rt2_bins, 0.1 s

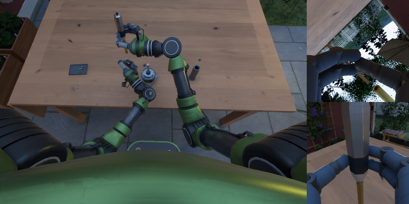R 588 152 349, 70 71 -12, 71 -70 6, 22, tips 0 -19 143, 12 20 145, -12 20 145. L 588 169 153, 92 36 -16, -12 64 76, 0, tips 0 4 128, 12 -5 130, -12 -5 130. Base. Camera 89 3 825, 36 1 -93, 3 -100 0

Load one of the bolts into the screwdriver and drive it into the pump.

0 128 128 128 128 128 128 240 128 128 128 128 128 128 128 128 128 128 128 128 128 128 128 255 128 128 128 128 128 128 128 128 128 128 128 128
